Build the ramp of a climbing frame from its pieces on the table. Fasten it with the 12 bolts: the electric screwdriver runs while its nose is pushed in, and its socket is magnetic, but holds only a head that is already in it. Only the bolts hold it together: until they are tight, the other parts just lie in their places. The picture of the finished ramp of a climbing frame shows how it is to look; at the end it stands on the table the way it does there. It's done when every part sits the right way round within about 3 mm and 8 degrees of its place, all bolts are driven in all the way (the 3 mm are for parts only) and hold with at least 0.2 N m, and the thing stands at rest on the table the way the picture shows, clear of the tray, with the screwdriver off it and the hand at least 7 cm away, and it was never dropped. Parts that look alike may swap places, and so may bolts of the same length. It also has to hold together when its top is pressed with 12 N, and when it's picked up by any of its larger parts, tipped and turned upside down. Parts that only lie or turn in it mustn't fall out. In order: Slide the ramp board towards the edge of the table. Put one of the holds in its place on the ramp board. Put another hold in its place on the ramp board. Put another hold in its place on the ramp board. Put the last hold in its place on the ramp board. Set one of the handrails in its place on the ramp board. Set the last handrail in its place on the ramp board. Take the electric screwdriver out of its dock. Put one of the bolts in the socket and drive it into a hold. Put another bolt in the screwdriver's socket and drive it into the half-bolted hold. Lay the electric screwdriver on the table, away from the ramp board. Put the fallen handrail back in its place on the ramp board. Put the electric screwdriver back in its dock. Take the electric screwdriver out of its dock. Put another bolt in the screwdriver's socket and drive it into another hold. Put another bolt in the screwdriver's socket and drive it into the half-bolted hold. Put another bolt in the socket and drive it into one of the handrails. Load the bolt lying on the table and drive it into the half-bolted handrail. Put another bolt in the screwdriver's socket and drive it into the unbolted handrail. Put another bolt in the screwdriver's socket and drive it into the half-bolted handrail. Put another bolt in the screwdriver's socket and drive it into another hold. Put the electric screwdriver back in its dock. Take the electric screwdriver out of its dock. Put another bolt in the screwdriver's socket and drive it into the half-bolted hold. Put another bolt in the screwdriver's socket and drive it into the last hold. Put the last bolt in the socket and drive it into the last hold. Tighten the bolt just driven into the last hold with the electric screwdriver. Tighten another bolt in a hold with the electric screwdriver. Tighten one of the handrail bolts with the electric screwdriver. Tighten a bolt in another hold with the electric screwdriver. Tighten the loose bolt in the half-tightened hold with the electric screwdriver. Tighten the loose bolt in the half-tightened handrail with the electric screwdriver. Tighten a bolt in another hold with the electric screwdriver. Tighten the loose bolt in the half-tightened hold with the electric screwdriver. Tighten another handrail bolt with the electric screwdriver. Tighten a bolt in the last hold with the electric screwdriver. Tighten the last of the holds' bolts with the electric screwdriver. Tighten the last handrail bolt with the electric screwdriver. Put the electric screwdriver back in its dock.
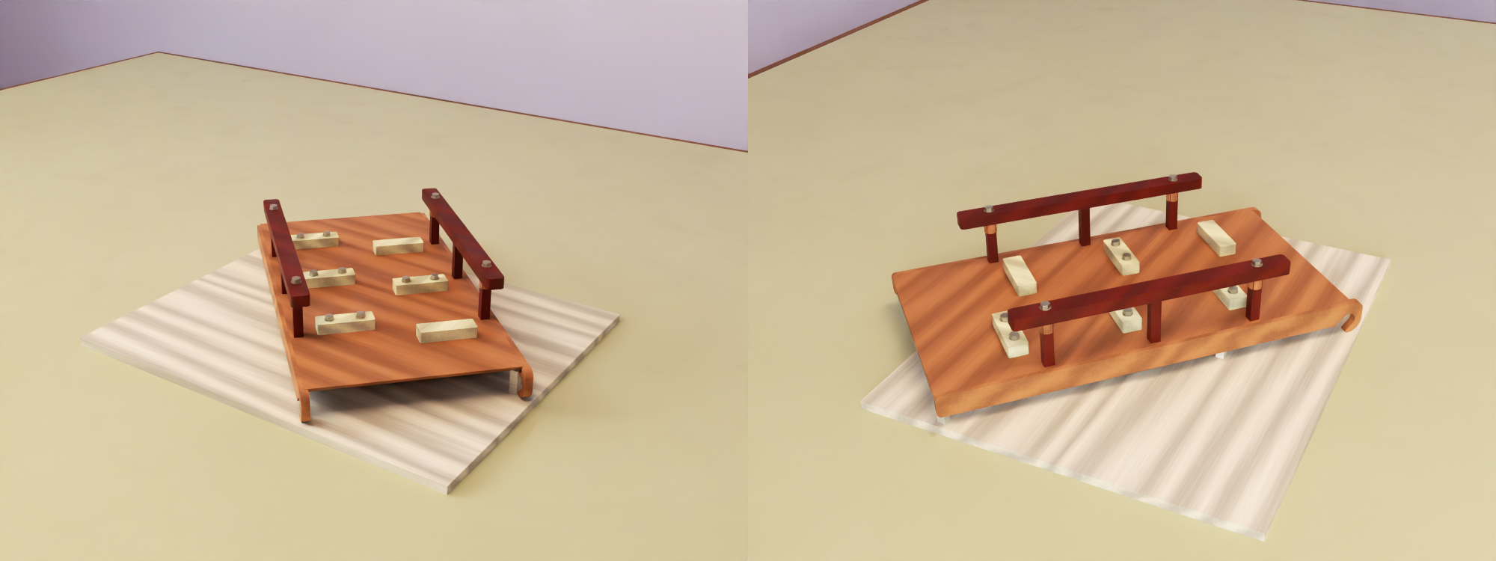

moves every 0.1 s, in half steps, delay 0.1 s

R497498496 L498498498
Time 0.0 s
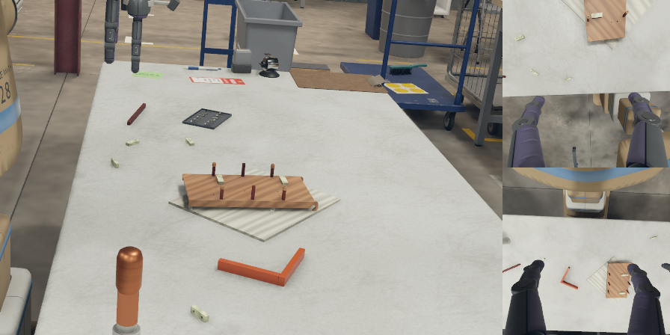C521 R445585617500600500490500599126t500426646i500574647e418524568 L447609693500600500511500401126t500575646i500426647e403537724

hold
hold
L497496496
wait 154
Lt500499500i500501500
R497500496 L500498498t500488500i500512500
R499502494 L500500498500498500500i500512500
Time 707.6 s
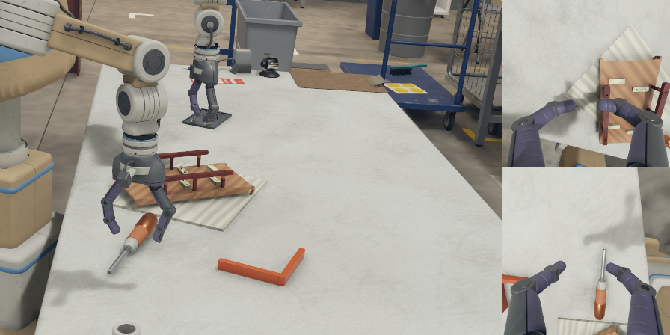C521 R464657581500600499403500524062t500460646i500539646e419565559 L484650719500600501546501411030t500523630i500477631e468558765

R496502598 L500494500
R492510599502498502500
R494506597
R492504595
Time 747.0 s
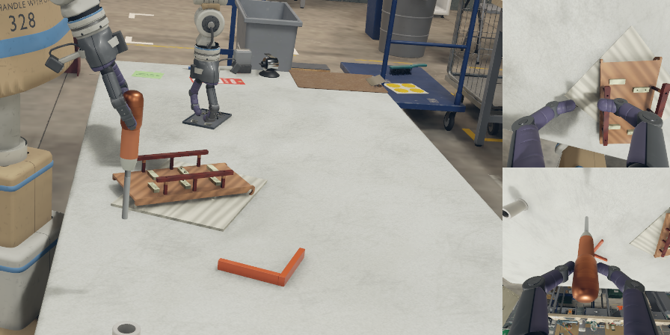C521 R460602571543590503490502599029t500476645i500522646e385538541 L485649719500600501546501411030t500523630i500477631e468557765

hold
hold
hold
hold
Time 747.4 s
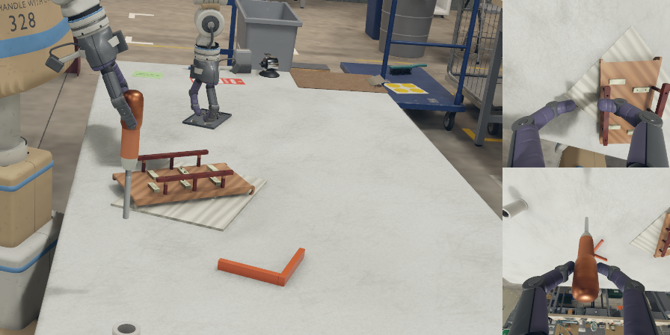C521 R460602571543590503490502599029t500476645i500522646e385537541 L485649719500600501546501411030t500523630i500477631e468556765

hold
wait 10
B501498500
B503491502
B505484503
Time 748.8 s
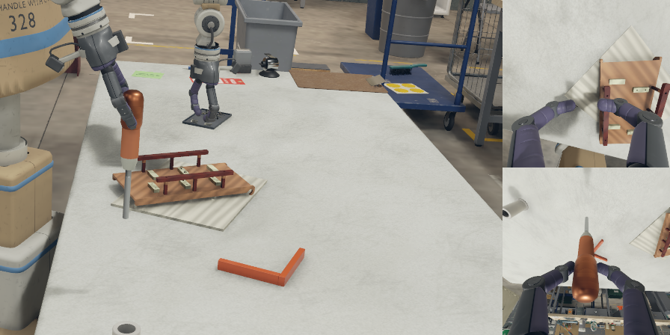C521 R460602570543590502490502599029t500476645i500522646e385537541 L485650719500600501546501411030t500523630i500477631e468556764

B505483503
hold
hold
hold
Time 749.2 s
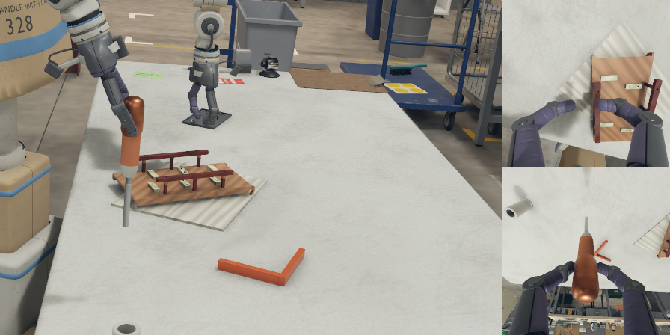C521 R461603564543590503489501599029t500476645i500522646e386537535 L484649713500600501547501412030t500523630i500477631e468557759

hold
hold
hold
hold
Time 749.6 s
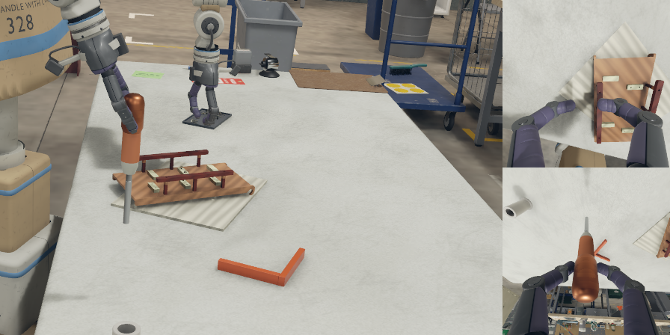C521 R461602565543590503489502599029t500476645i500522646e386537535 L484649714500600501547501412030t500523630i500477631e468556759

hold
hold
hold
hold
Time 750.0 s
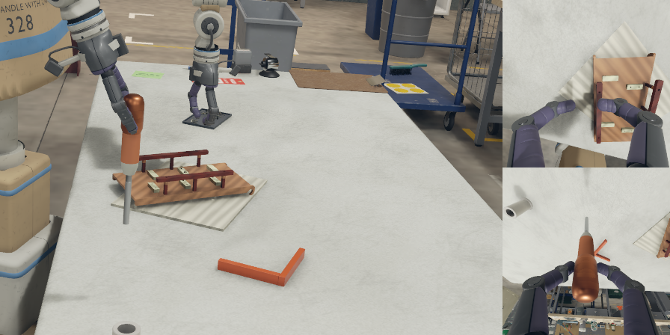C521 R461602565543590503489502599029t500476645i500522646e386537535 L484649714500600501547501412030t500523630i500477631e468556759

hold
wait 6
R498496498
R499496492500502500500
R497496474500508500500
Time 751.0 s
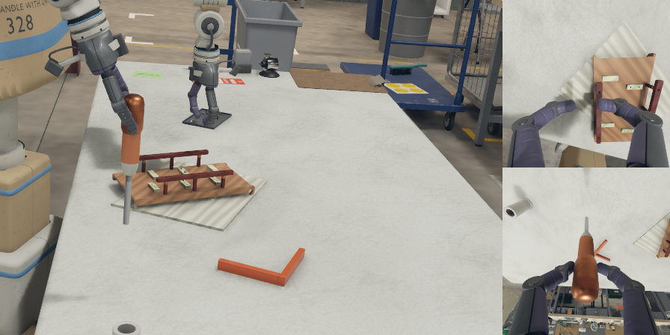C521 R461602565543590503489502599029t500476645i500522646e386538535 L484649714500600501547501412030t500523630i500477631e468556759

R497496454500512500500
R498498433500516498500
R497498419500520498500
R495498411500522500500
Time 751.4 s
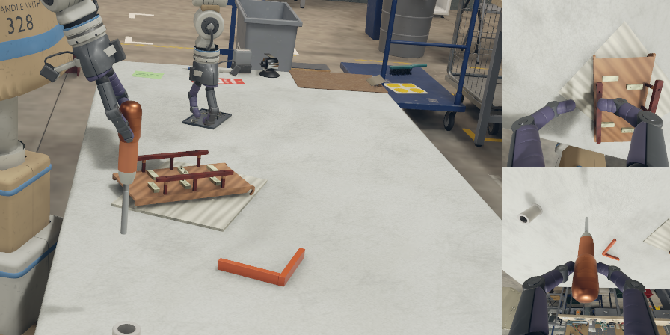C521 R461602554543590499499502600029t500476645i500522646e383540533 L484649714500600501547501412030t500523630i500477631e468556759

R493496410498522500500
R493498410498522500500
R493498412500522498500e491504496
R494498414500522498500
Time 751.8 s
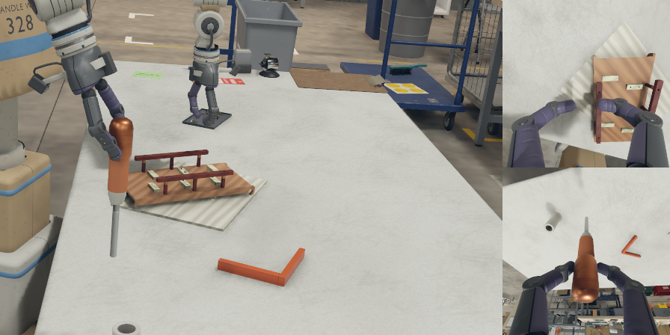C521 R460603535542590493514501599029t500476645i500522646e379543531 L484649714500600501547501412030t500523630i500477631e468556759

R497496417498522498500
R497496429498520500500
R497494443498516498500
R498494466498510498500
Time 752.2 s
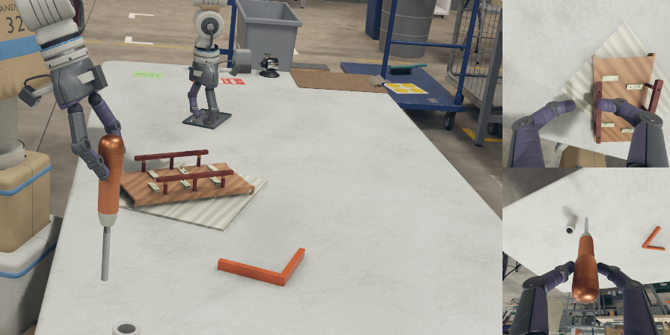C521 R460603518541590487528501596029t500476645i500522646e378544531 L484649714500600501547501412030t500523630i500477631e468556759

R497494484
hold
hold
hold
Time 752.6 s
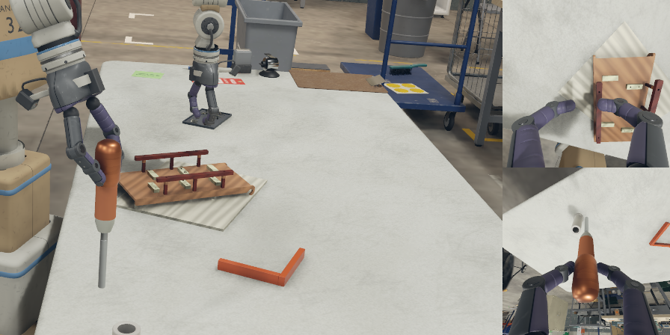C521 R460603514541590485531501595029t500476645i500522646e378544531 L484649714500600501547501412030t500523630i500477631e468556759

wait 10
Rt500524491
hold
hold
hold
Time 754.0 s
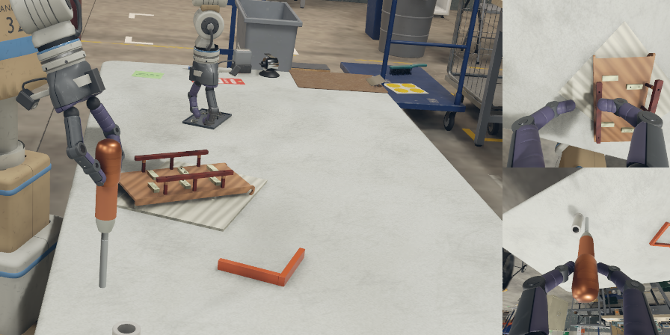C521 R460603514541590485531502595029t500476646i500522646e378544531 L484649714500600501547501412030t500523630i500477631e468556759

Rt500524490
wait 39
Ri500465482
hold
hold
hold
hold
hold
hold
R498494502
R500494498
R506496491
R518496476
R529496462502502500500
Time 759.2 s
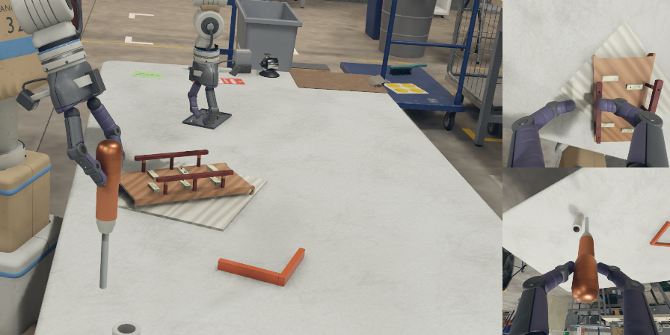C521 R460603513541590485531502595029t500476646i500522646e379544531 L484649714500600501547501412030t500523630i500477631e468556759

R538498452
R537500450502500500500
R531504458
R519508472
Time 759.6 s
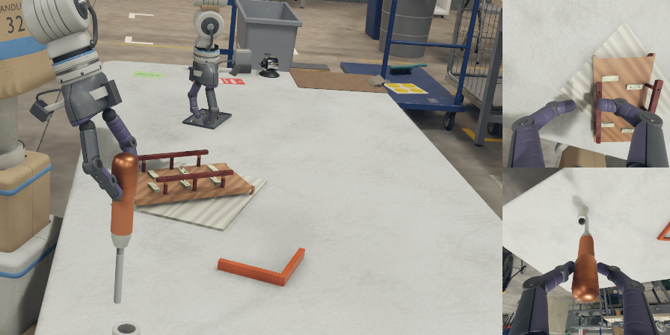C521 R468604503541590487531499595029t500476646i500522646e389543534 L484649714500600501547501412030t500523630i500477631e468556759

R508512486
R500510498
R496506501
R496500503
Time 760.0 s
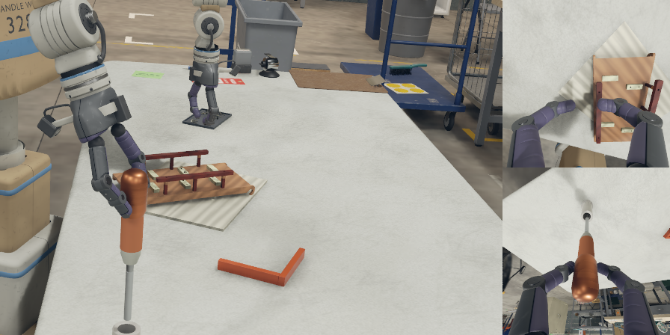C521 R471607499541590487531499595029t500476646i500522646e394544536 L484649714500600501547501412030t500523630i500477631e468556759

hold
hold
hold
hold
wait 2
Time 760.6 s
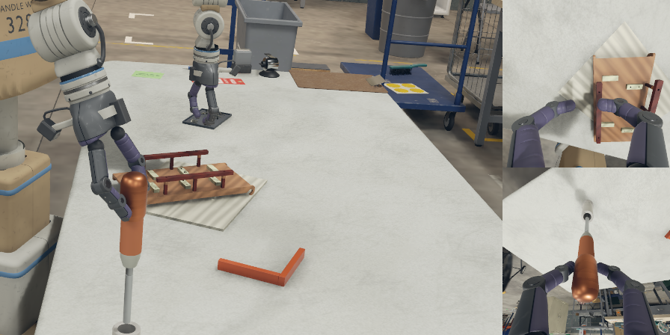C521 R471608499541590487531500595029t500476646i500522646e394545536 L484649714500600501547501412030t500523630i500477631e468556759

hold
R497496505
R497500505
R497502505
R497504505
R497506505
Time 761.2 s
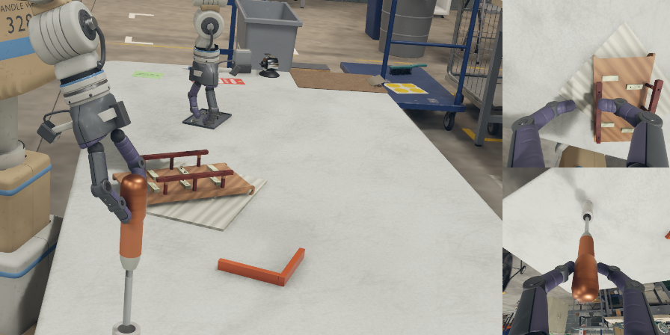C521 R471609499541590487531500595029t500476646i500522646e394545536 L484649714500600501547501412030t500523630i500477631e468556759

R495506505
R495504505
R497502505
R499500504
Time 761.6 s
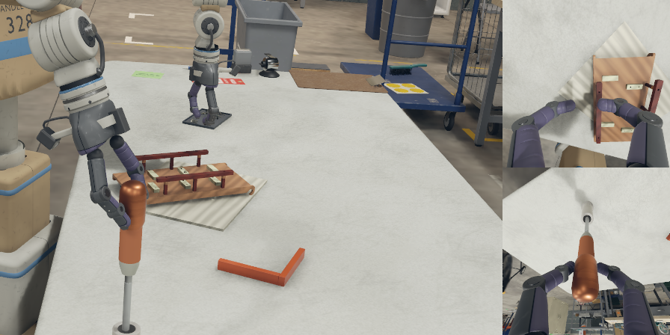C521 R470611499541590487531500595029t500476646i500522646e393546535 L484649714500600501547501412030t500523630i500477631e468556759

hold
hold
hold
hold
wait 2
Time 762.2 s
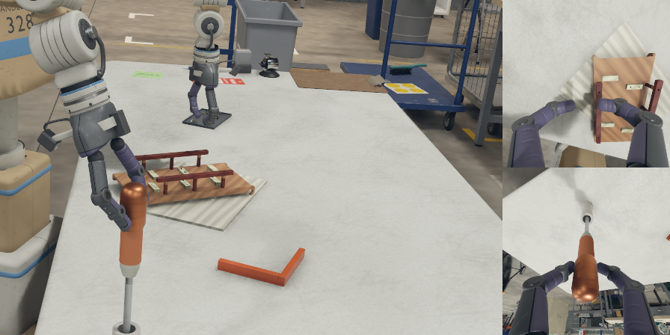C521 R471612499541590487531500595029t500476646i500522646e393547535 L484649714500600501547501412030t500523630i500477631e468556759

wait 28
R496496503
R496500503
R497506505
R495518505
R495532505
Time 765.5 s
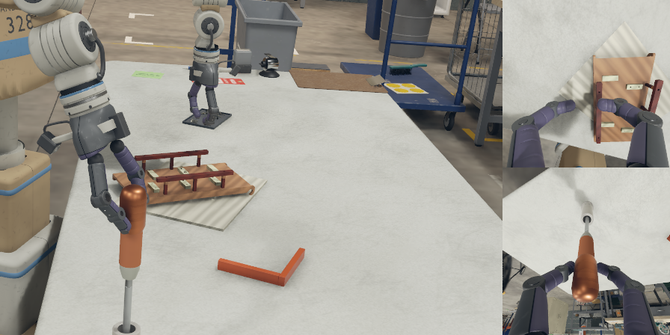C521 R471613499541590487531500595029t500476646i500522646e393547535 L484649714500600501547501412030t500523630i500477631e468556759

R494540503
R497542505
R497542505
R497544505
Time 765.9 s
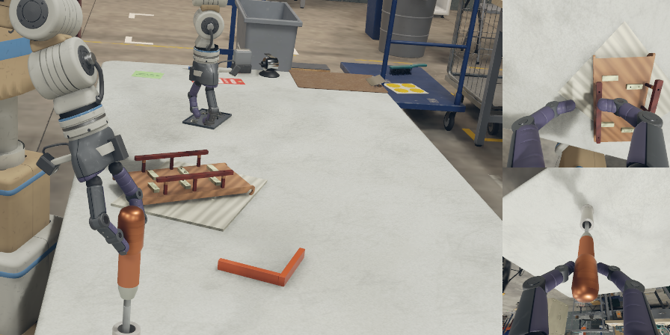C521 R470620499541590487531500595029t500476646i500522646e392552533 L484649714500600501547501412030t500523630i500477631e468556759

R496536503
R498526502
R496518503
R496512503
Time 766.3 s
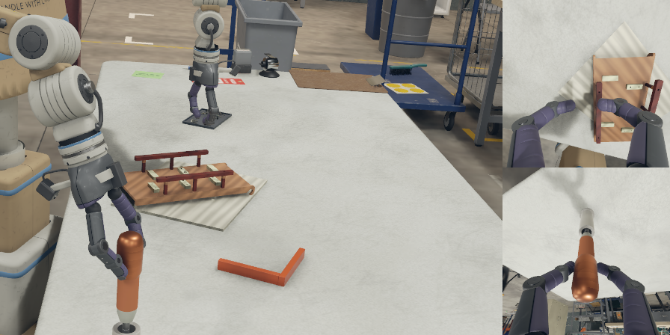C521 R470630499541590487531500595029t500476646i500522646e392556533 L484649714500600501547501412030t500523630i500477631e468556759

R496508503
R499506504
R499506504
R497506505e511500504
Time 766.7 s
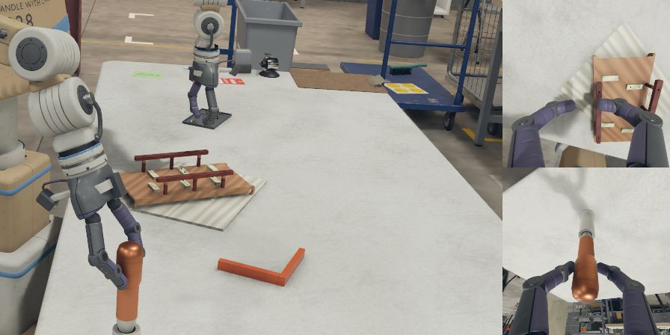C521 R470633499541590487531500595029t500476646i500522646e393558533 L484649714500600501547501412030t500523630i500477631e468556759

R497504505 Le501502496
R497500505e509500504
Le500510498
Re509494504
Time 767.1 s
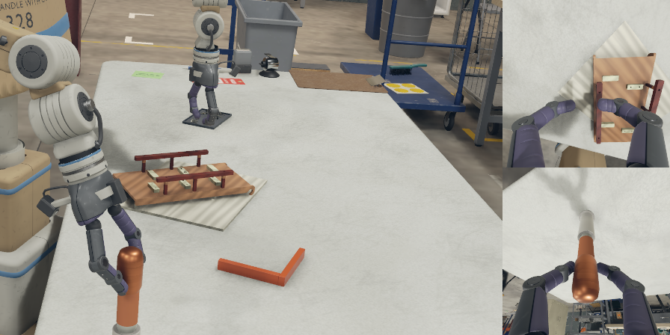C521 R470635499541590487531500595029t500476646i500522646e393559533 L484650714500600501547501412030t500523630i500477631e468556759

Le500508498
Ri500465483e509494506
hold
hold
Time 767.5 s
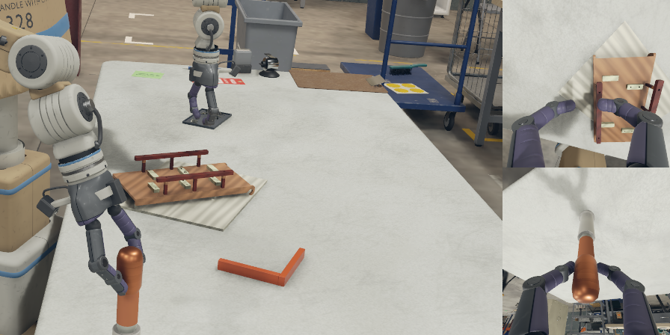C521 R470636499541590487531500595029t500477645i500522646e393559533 L484650714500600501547501412030t500523630i500477631e468556759

hold
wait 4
R496498503t500518493i500472488
Rt500506498i500490497
Rt500499500i500501500
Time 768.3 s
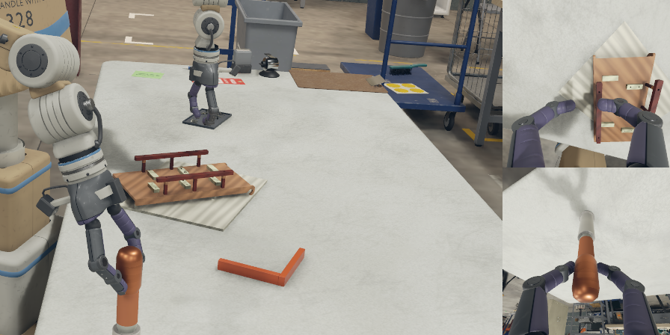C521 R470635499541590487531500595029t500477645i500522646e393558533 L484649714500600501547501412030t500523630i500477631e468556759

Rt500497500i500503500
Rt500496500i500504500
hold
Rt500499500
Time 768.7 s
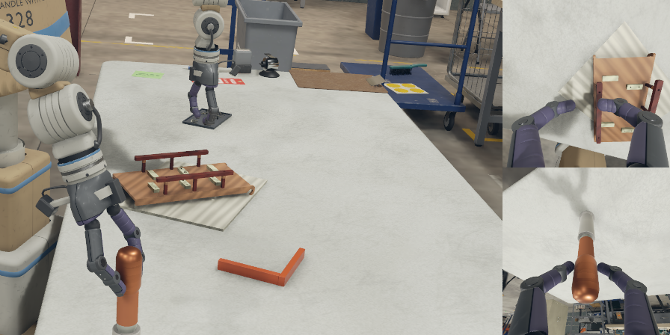C521 R470636499541590487531500595036t500473646i500525646e393558533 L484649714500600501547501412030t500523630i500477631e468556759

Ri500502500
Rt500494500i500507500
Rt500493500i500508500
hold
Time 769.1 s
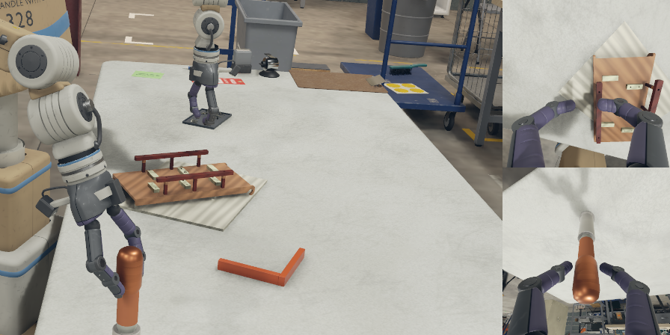C521 R470636499541590487531500595041t500470646i500528646e393558533 L484649714500600501547501412030t500523630i500477631e468556759

Rt500497500
Rt500494501i500506501
R496492503i500506501
R494488503t500496500
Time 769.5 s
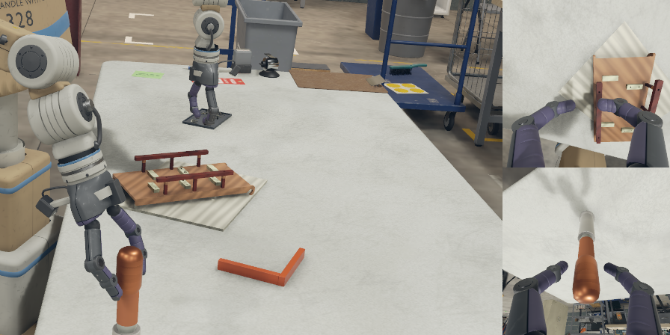C521 R470636499541590487531500595055t500463646i500535646e393558533 L484649714500600501547501412030t500523630i500477631e468556759

R489476506
R481464508
R476452511
R474444511
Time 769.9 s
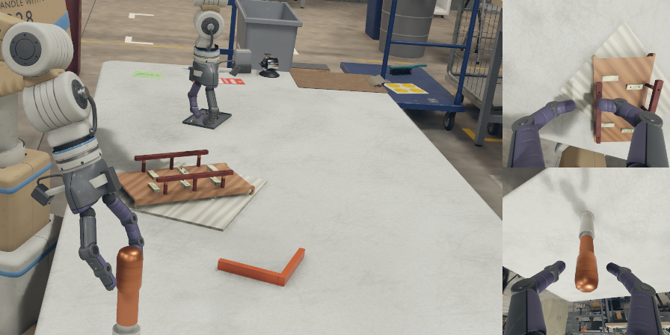C521 R468631500541590487531500595064t500459646i500540647e390556532 L484649714500600501547501412030t500523630i500477631e468556759

R472436511
R470430512
R470430514
R472438513500500502500
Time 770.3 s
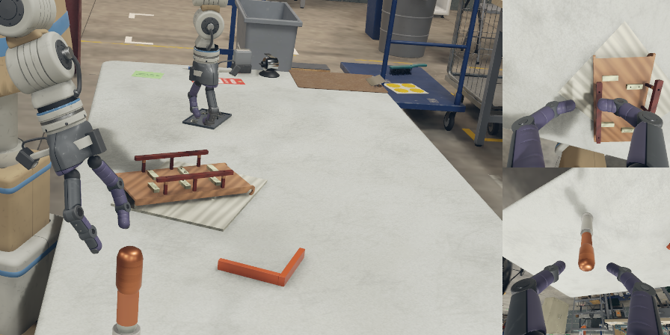C521 R462618502542590486531500595064t500459646i500540647e383551530 L484649714500600501547501412030t500523630i500477631e468556759

R480456510
R487476507
hold
hold
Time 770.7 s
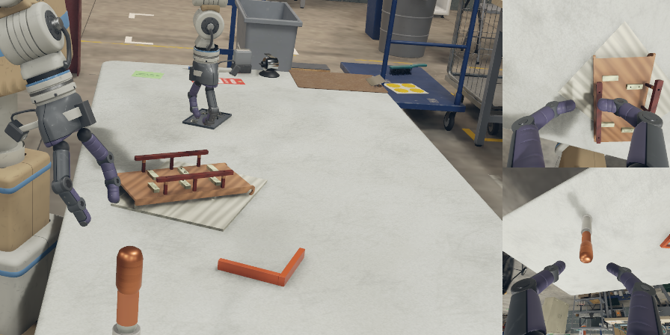C521 R459611503541590487531500595064t500459646i500540647e379548529 L484649714500600501547501412030t500523630i500477631e468556759

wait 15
Rt500499500i500501500
R498496502t500496500i500504500
R500498502
R502502502
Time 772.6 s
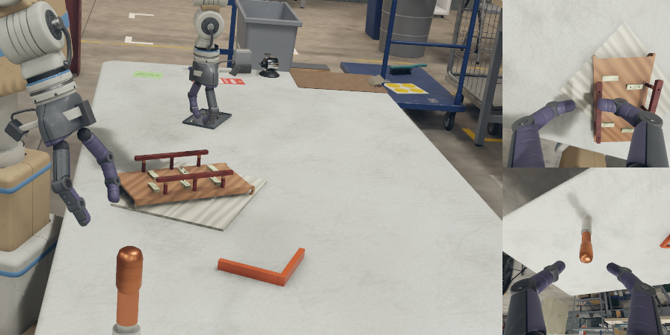C521 R459611503541590487531500595066t500458646i500541647e379548529 L484649714500600501547501412030t500523630i500477631e468556759

R504508501500498502500
R504508501
R502506502
hold
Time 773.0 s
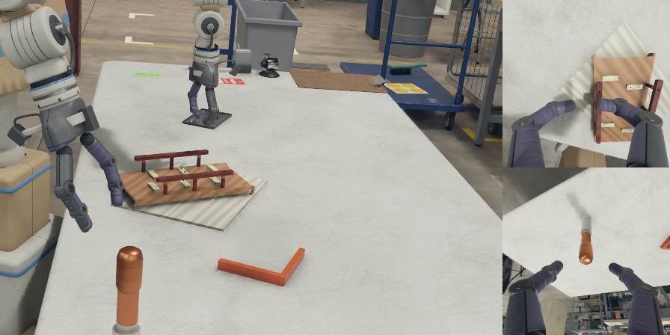C521 R460613503540591487530500595071t500456646i500543647e381548530 L484649714500600501547501412030t500523630i500477631e468556759

R498498502
hold
hold
hold
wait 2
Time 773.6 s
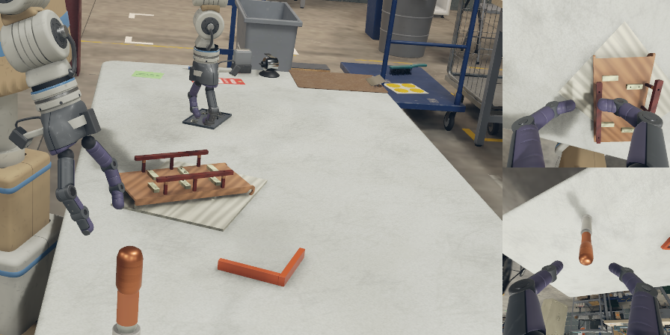C521 R460613502540591487530500595071t500456646i500543647e381549530 L484649714500600501547501412030t500523630i500477631e468556759

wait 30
Rt500503500i500498500
R498500502t500505500i500493499
R500504502t500513499i500480497
R508520499t500522496i500468493
R517538495t500502500i500499500
R525550493t500495501i500510502
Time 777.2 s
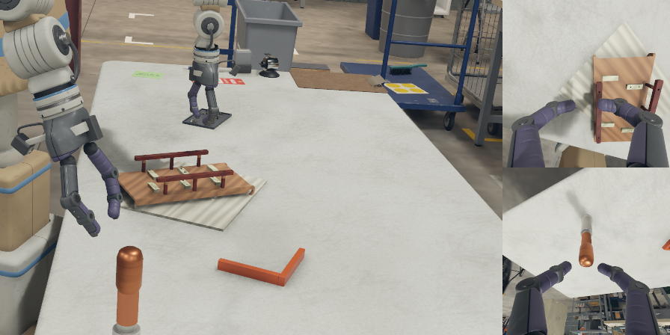C521 R462617502540591487530500595031t500473644i500520643e382549530 L484649714500600501547501412030t500523630i500477631e468556759

R528552495
R524550496
R519546494
R517542495
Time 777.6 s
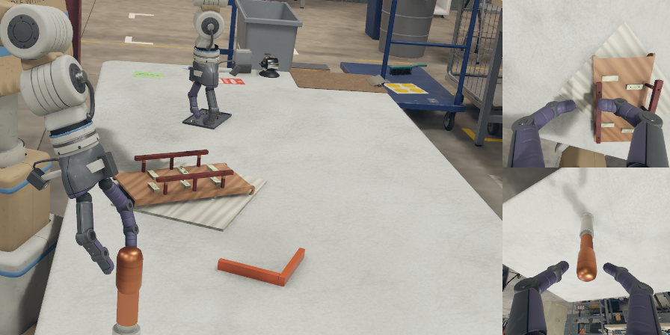C521 R467627500540591488530500595053t500465646i500534646e389554532 L484649714500600501547501412030t500523630i500477631e468556759

R515538495
R512528498
R507514503
R501502504
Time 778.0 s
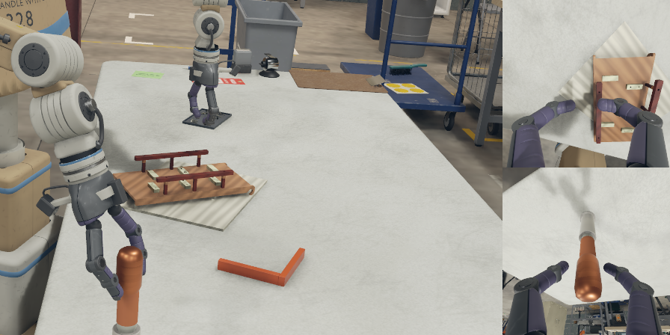C521 R471636498540591488530500595054t500465646i500535646e395558534 L484649714500600501547501412030t500523630i500477631e468556759

hold
hold
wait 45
Rt500501500i500499500
R497496505t500508499i500489498
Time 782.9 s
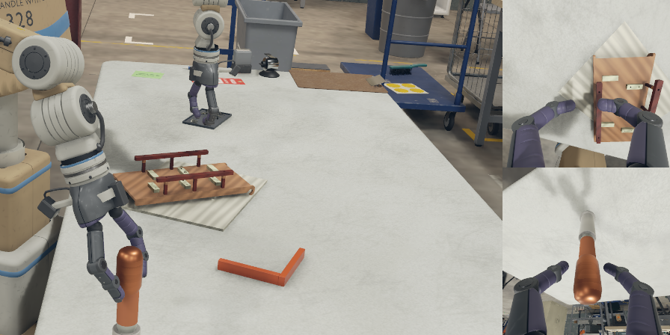C521 R471636499540591487530500595054t500465646i500535646e395559534 L484649714500600501547501412030t500523630i500477631e468556759

R495496507t500517496i500475494
Rt500525493i500465488
Rt500496501i500506502
Rt500493502i500512503
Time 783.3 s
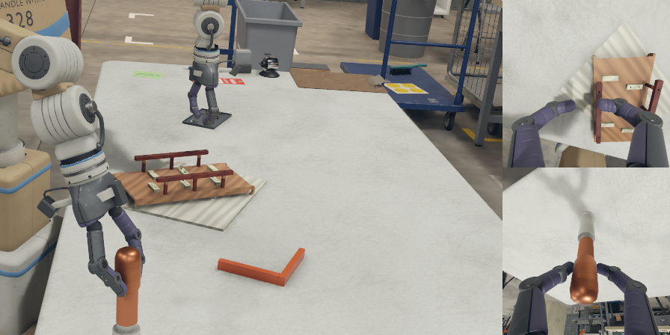C521 R470636499540591487530500595030t500475644i500521644e394559533 L484649714500600501547501412030t500523630i500477631e468556759

Rt500492502i500513503
Rt500496501i500507501
Rt500499500i500501500
Rt500501500i500498500
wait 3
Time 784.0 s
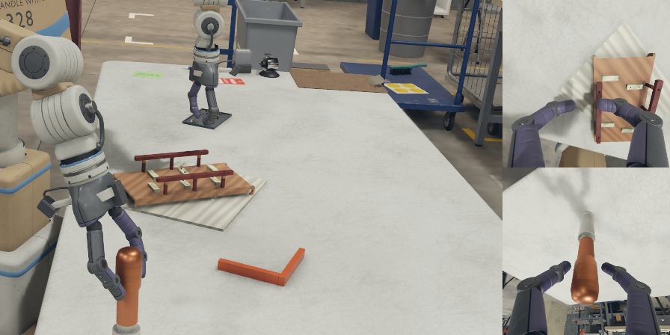C521 R470636499540591487530500595047t500468646i500532647e394559533 L484649714500600501547501412030t500523630i500477631e468556759

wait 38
Rt500502499i500497499
Rt500506499i500491498
Rt500511498i500484496
Rt500518495i500474492
Rt500499501i500504502
Rt500497501i500506502
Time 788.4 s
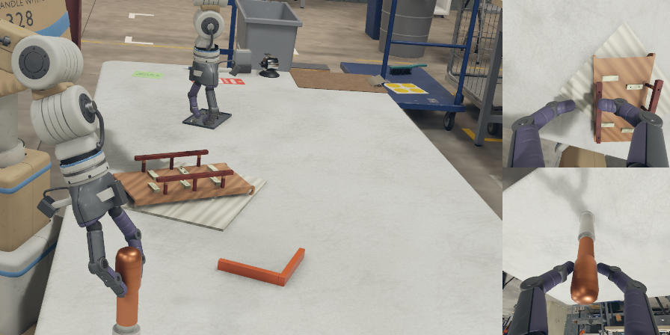C521 R470636499540591487530500595031t500475645i500523645e394559533 L484649714500600501547501412030t500523630i500477631e468556759

Rt500504500i500495500
Rt500514496i500480493
Rt500522492i500468486
R496494503t500519493i500472488
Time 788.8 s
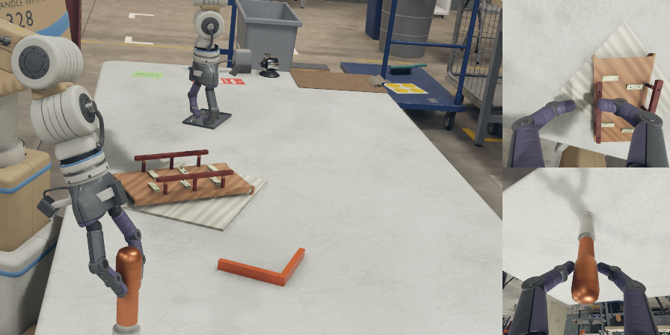C521 R470636499540591487530500595031t500475646i500523646e394559533 L484649714500600501547501412030t500523630i500477631e468556759

Rt500522491i500469486
Ri500468485
Rt500524490i500467484
hold
hold
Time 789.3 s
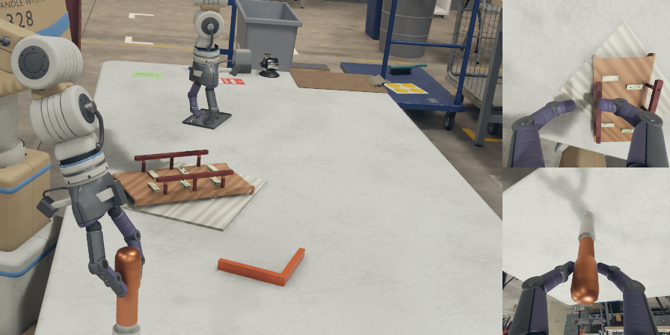C521 R470636499540591487530500595029t500476645i500522645e394559533 L484649714500600501547501412030t500523630i500477631e468556759

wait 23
R499492504
R499488504
R497476505
R497456505
R497434505e505464507
